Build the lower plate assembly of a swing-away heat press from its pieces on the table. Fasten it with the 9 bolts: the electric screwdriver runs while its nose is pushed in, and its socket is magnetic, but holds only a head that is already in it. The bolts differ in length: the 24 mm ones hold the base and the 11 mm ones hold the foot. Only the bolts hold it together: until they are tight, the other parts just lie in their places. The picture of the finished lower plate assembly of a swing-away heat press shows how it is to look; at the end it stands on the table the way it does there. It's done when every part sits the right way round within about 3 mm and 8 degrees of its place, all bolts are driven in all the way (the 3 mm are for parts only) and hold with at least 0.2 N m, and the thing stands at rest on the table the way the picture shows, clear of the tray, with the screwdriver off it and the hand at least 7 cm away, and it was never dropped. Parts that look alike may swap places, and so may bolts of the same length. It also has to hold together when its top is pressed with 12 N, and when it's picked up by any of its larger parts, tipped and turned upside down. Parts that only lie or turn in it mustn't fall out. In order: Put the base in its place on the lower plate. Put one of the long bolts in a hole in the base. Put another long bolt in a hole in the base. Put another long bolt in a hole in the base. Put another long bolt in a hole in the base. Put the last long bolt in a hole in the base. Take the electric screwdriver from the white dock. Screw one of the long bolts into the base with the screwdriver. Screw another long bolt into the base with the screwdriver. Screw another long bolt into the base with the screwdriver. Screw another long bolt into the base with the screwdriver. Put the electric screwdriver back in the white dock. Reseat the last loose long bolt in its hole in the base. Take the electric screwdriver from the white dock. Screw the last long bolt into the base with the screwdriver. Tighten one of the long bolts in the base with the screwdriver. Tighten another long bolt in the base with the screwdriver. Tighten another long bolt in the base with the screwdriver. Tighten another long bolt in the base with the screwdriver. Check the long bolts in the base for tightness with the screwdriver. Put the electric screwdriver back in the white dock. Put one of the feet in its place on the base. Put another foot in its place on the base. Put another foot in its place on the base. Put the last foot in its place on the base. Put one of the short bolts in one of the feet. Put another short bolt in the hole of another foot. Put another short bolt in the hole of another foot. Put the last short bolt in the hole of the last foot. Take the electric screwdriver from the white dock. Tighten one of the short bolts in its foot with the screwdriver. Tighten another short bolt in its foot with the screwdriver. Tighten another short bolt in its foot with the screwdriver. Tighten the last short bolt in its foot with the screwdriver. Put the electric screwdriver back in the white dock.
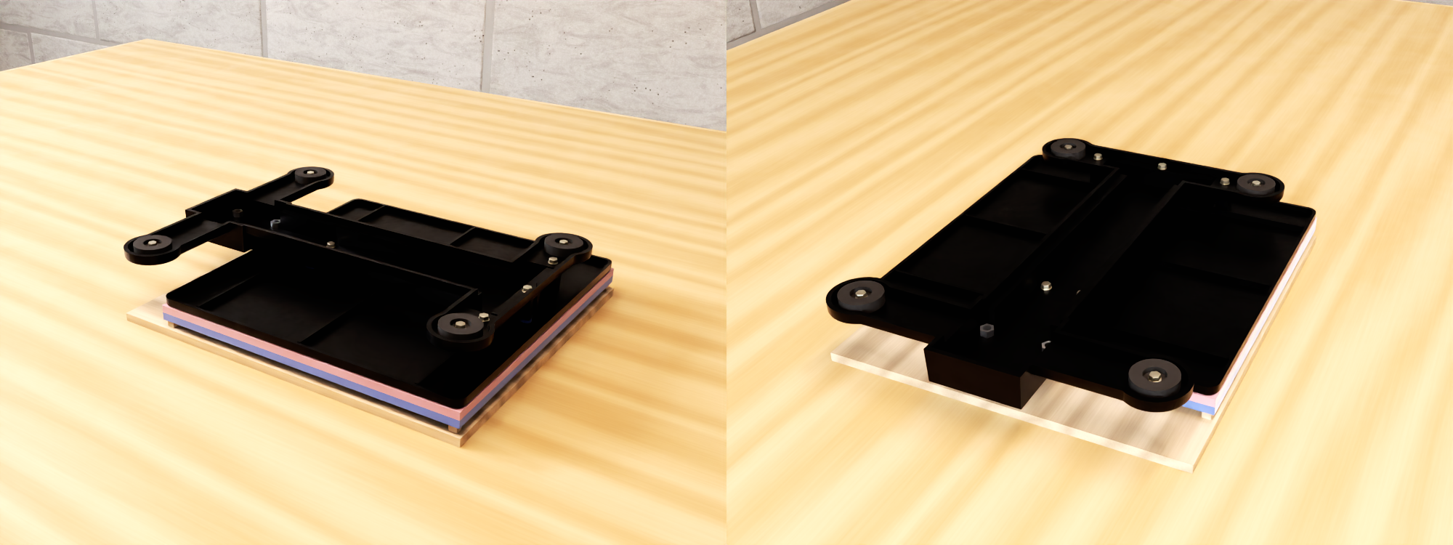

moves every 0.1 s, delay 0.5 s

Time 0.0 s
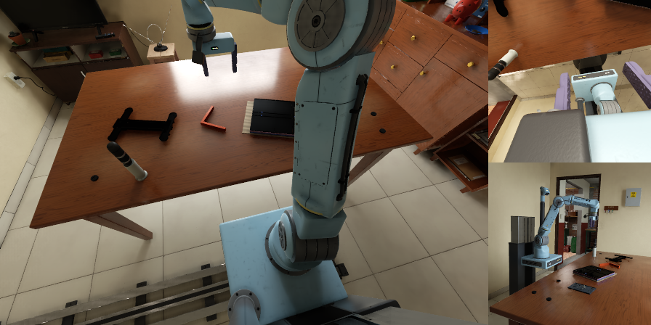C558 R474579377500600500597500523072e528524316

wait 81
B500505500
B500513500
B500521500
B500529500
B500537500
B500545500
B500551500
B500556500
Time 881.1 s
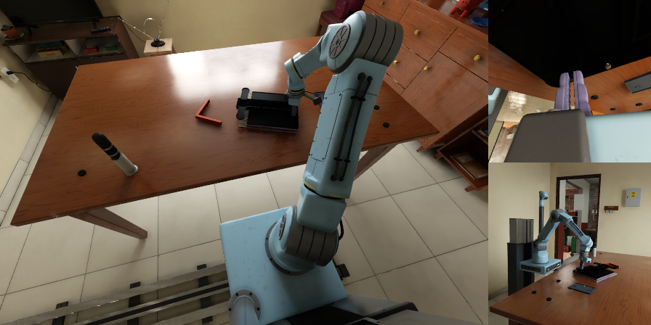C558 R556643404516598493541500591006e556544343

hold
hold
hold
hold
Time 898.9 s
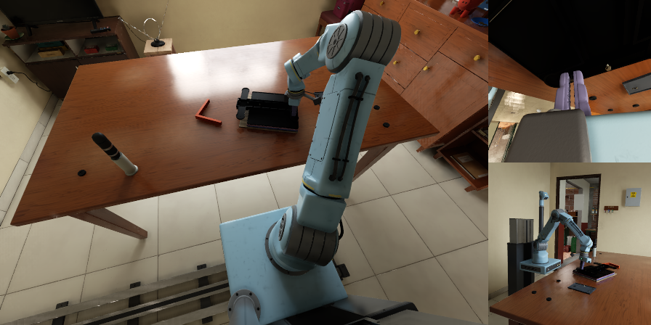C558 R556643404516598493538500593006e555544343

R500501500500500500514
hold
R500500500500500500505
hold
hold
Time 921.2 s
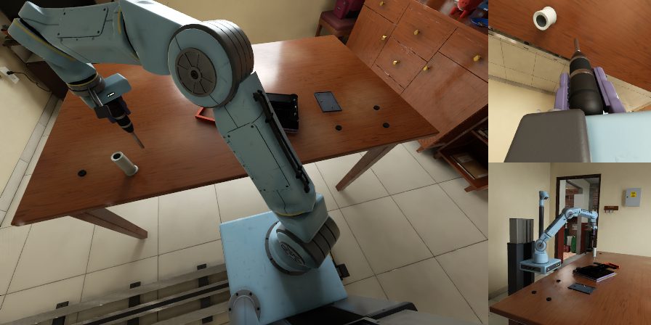C558 R416592344497600500567501574033e495532313

R550504513500509499500
R550504514500509499500
R549505513500509499500
R549506513500509499500
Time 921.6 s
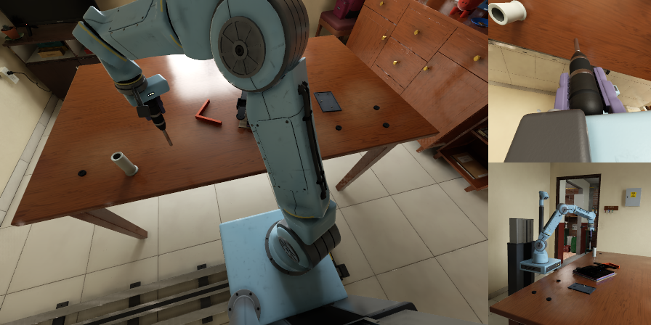C558 R440595350498600500578501563033e509524309

R550505513500509500500
R549505513500508500500
R549506513500508499500
R550506513500509499500
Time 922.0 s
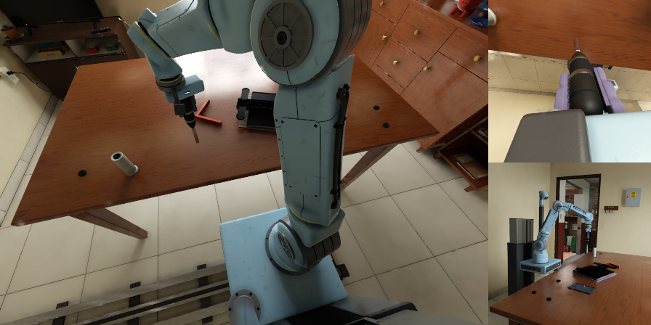C558 R459597355499600500585501553033e519520304

R550506512500509499500
R548506511500509499500
R544506512500508499500
R537505511500507500500
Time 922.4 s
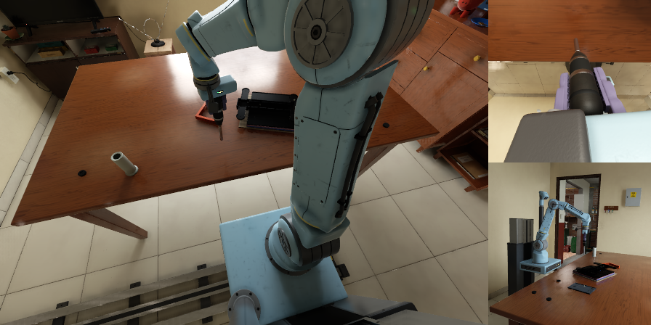C558 R480600360499600500591501542033e527517299

R525502508500505500500
R514501504500503499500
R506500502
hold
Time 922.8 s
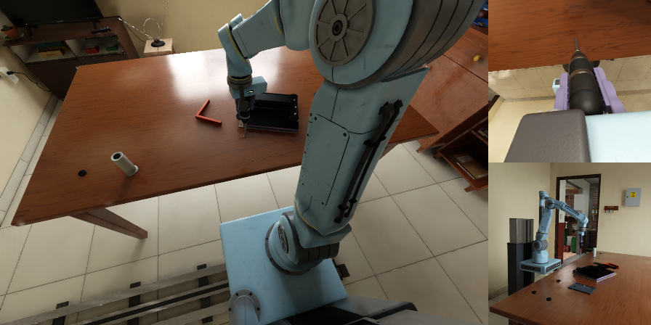C558 R504603366500600500596500528033e531517298

R501499500
hold
hold
hold
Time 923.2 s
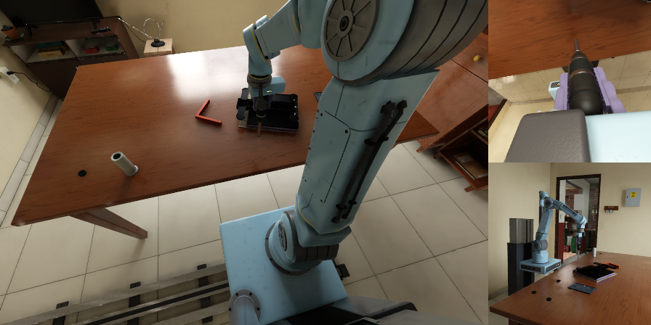C558 R511604369500600500597500523033e533517299

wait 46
R504499504
R510499508
R520499517
R528498524
R533497529
R537497531
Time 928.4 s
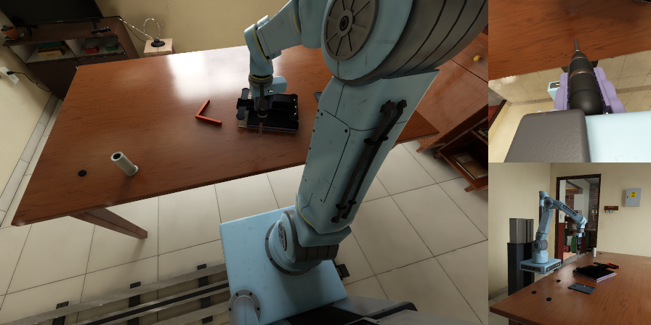C558 R513604370500600500597500523033e533517299

R539497533
R538497533e516510525
R539497532
R539498532
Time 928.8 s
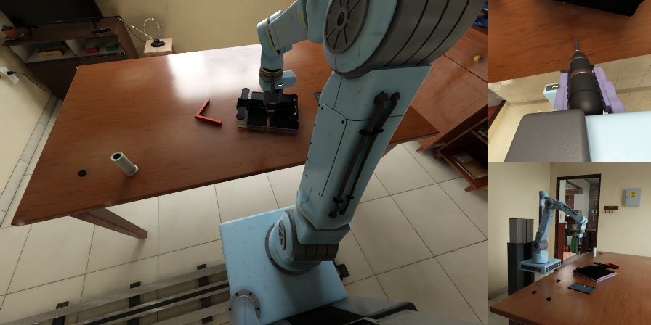C558 R523604378500600500597500523033e535519305

R535498530
R531498526501500500500
R519503515
R507507506
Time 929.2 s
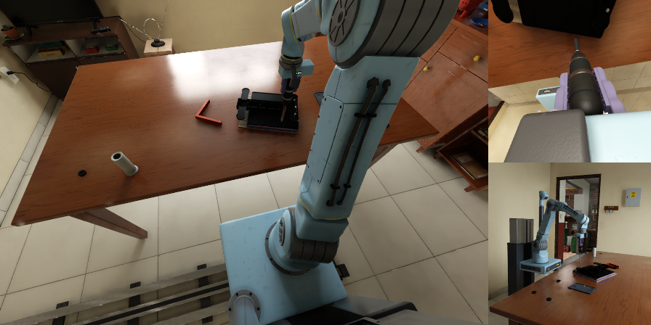C558 R540603393500600500597500523033e542523316

R501506502
hold
R500500499
hold
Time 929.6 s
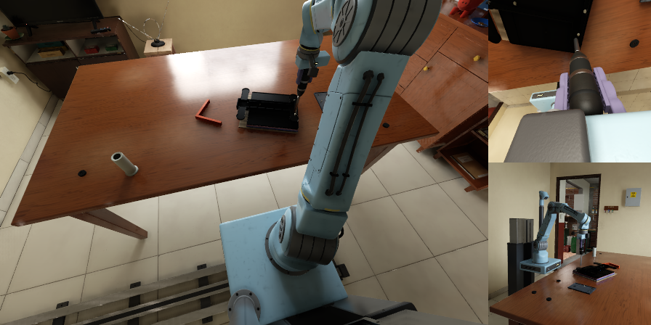C558 R552603403500600500597500523033e547529325

hold
hold
hold
hold
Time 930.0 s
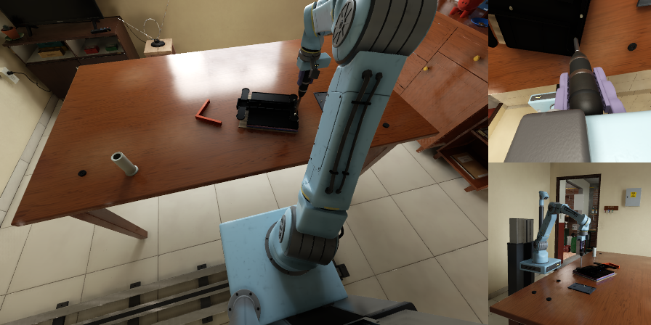C558 R553605404500600501597500523033e547529326

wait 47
R500500500
R500501501
R500502501
R500502500
R500502500
R500501500
R500501500
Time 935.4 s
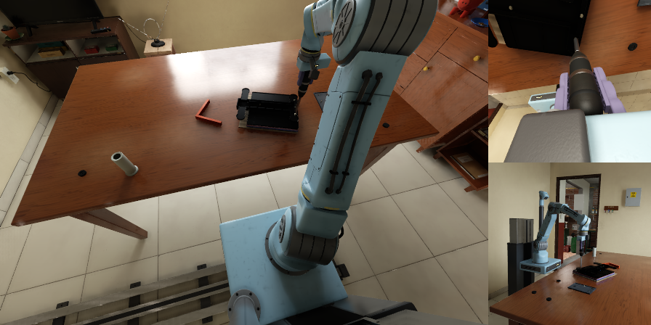C558 R553606404500600501597500523033e547529326

R500501500
R500501500
R500501500
R500501500
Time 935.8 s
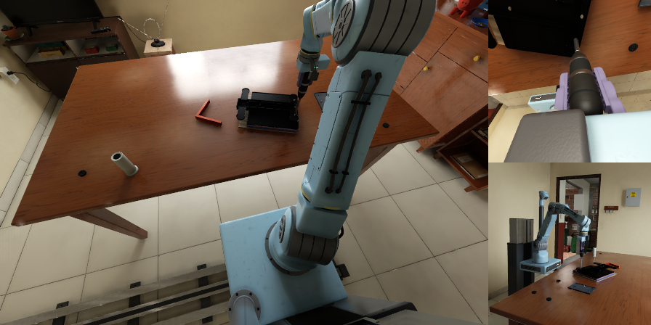C558 R553607404500600501597500523033e547530326

hold
R500500500
hold
hold
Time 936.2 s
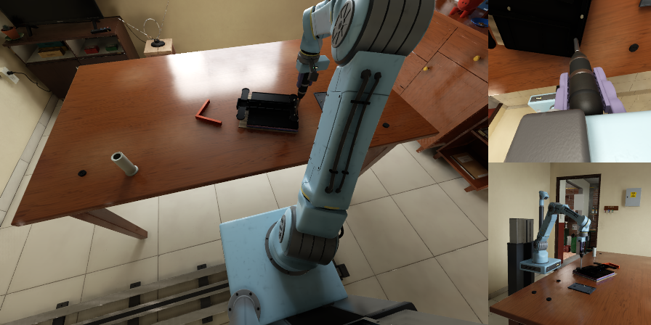C558 R553608404500600500597500523033e547530327

hold
hold
hold
hold
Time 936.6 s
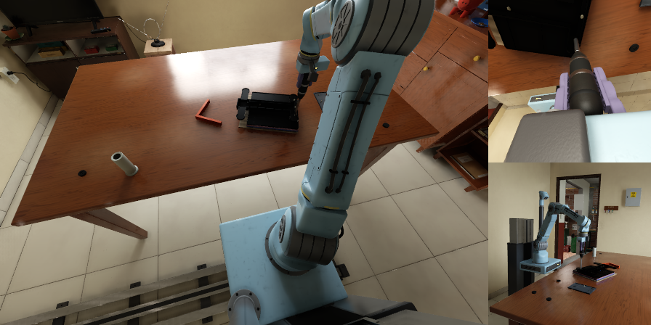C558 R553608404500600500597500523033e547530327

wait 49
R500501500
R500502500
R500503500
R500504500
R500505500
R500505500
hold
hold
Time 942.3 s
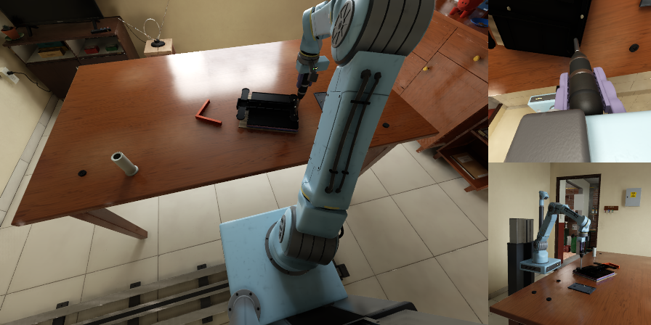C557 R553608404500600501597500523033e547530327

hold
hold
hold
hold
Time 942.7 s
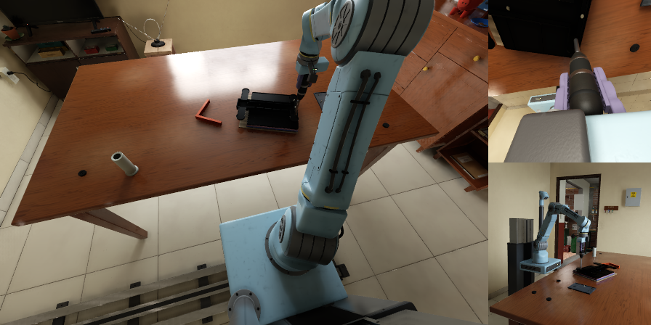C557 R553609404500600500597500523033e547530327

hold
hold
hold
hold
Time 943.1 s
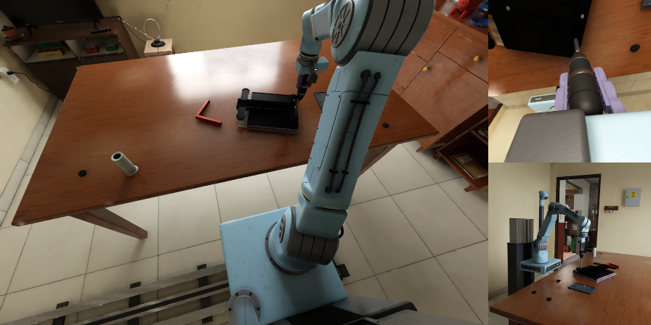C557 R553609404500600500597500523033e547530327

hold
hold
hold
hold
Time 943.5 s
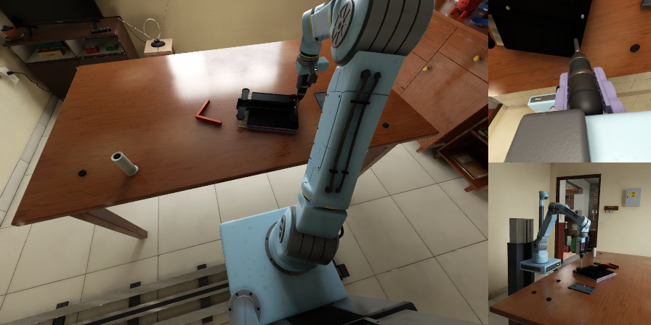C557 R553609404500600501597500523033e547530327

hold
hold
hold
hold
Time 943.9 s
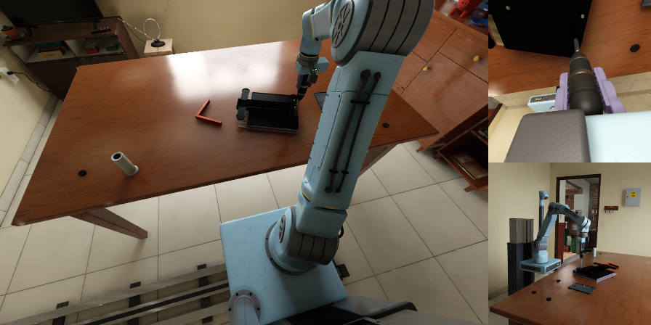C557 R553609404500600501597500523033e547530327

hold
hold
hold
hold
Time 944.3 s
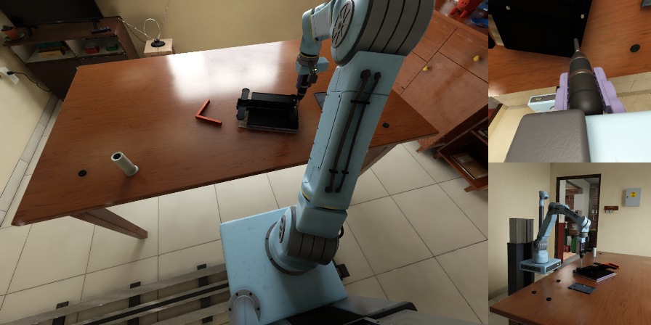C557 R553609404500600501597500523033e547530327

hold
hold
hold
hold
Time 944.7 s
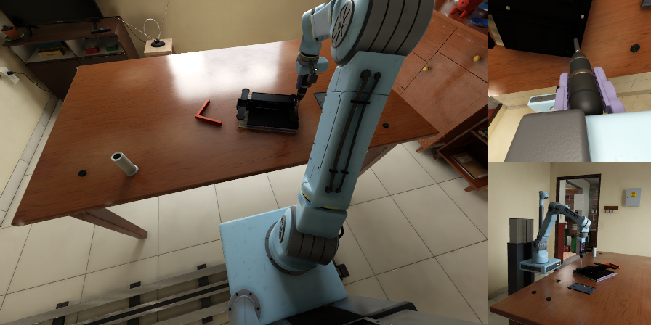C557 R553609404500600501597500523033e547530327

hold
hold
hold
hold
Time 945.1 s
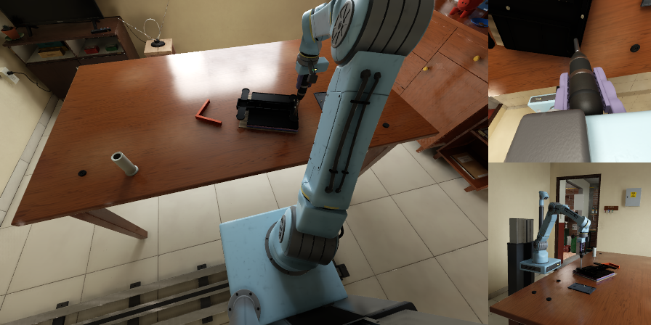C557 R553609404500600501597500523033e547530327

hold
hold
hold
hold
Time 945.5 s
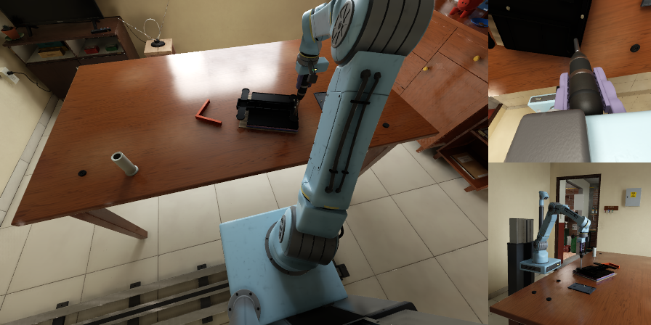C557 R553609404500600501597500523033e547530327

hold
hold
hold
hold
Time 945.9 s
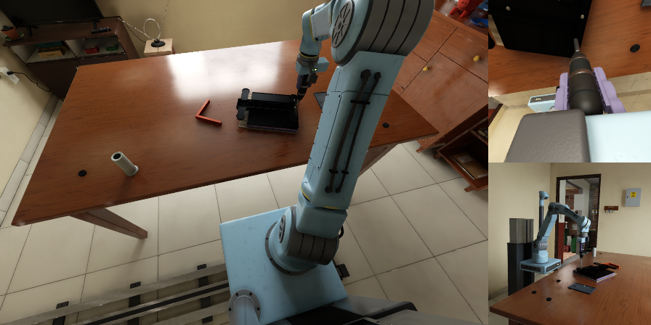C557 R553609404500600500597500523033e547530327

hold
hold
hold
hold
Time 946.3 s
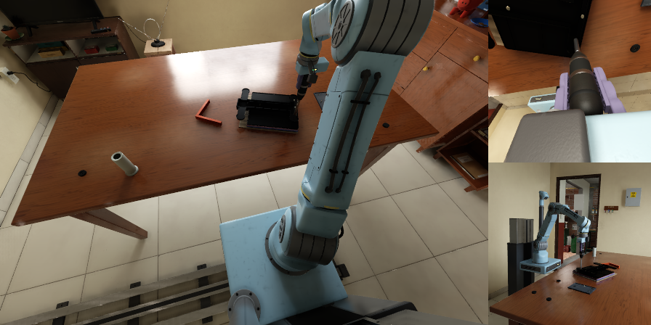C557 R553609404500600501597500523033e547530327

hold
hold
hold
hold
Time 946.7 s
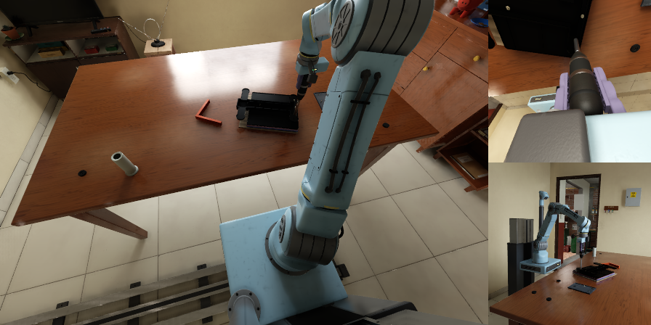C557 R553609404500600501597500523033e547530327

hold
hold
hold
hold
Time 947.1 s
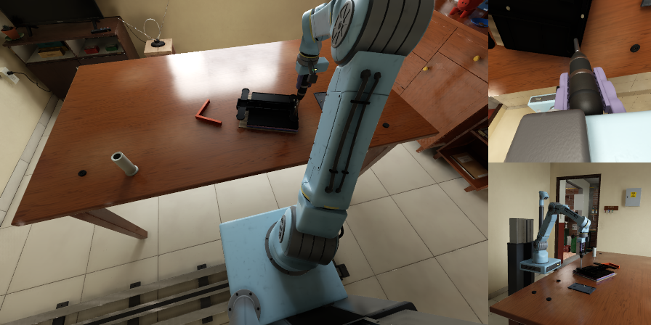C557 R553609404500600501597500523033e547530327

hold
hold
hold
hold
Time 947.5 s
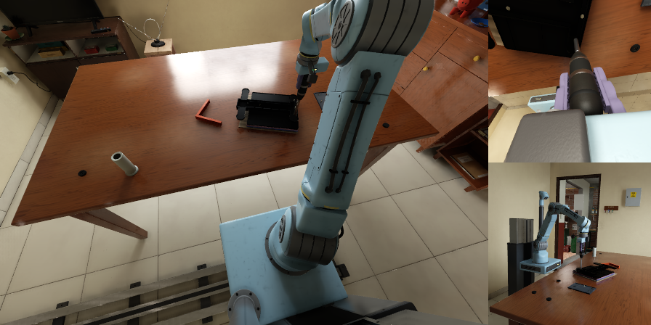C557 R553609404500600500597500523033e547530327

hold
hold
hold
hold
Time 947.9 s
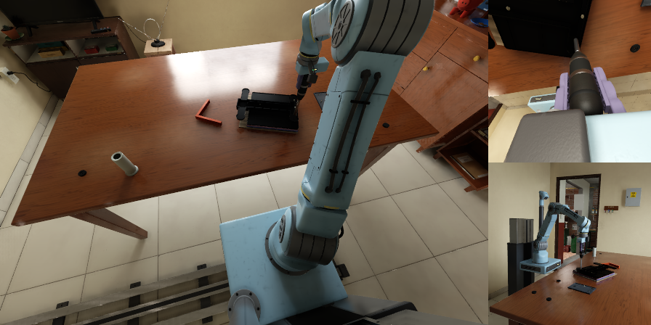C557 R553609404500600501597500523033e547530327

hold
hold
hold
hold
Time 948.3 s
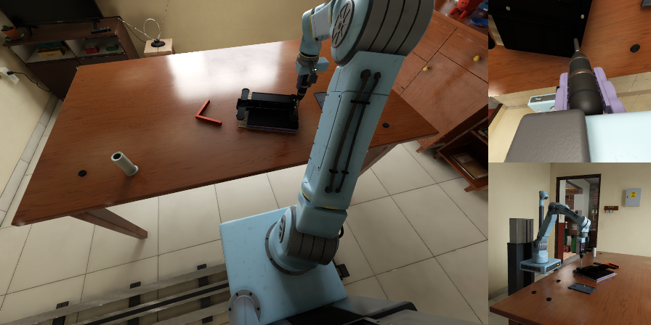C557 R553609404500600501597500523033e547530327

hold
hold
hold
hold
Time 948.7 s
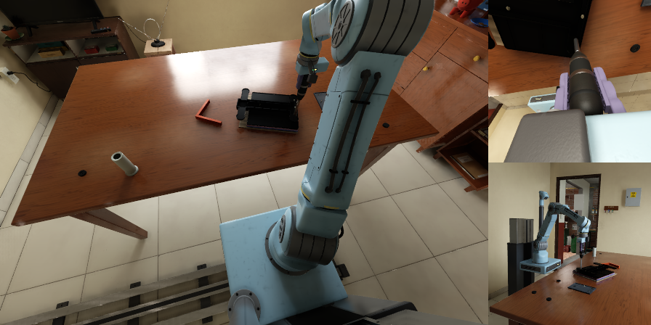C557 R553609404500600501597500523033e547530327

hold
hold
hold
hold
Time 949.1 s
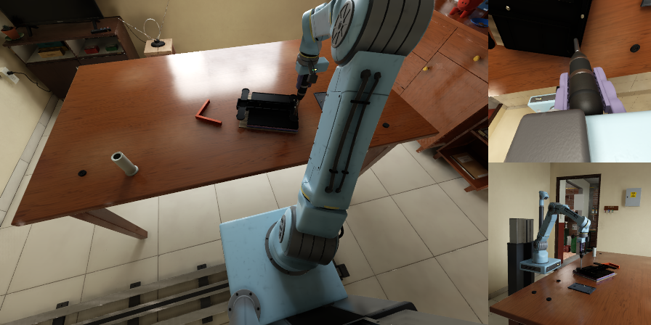C557 R553609404500600501597500523033e547530327

hold
hold
hold
hold
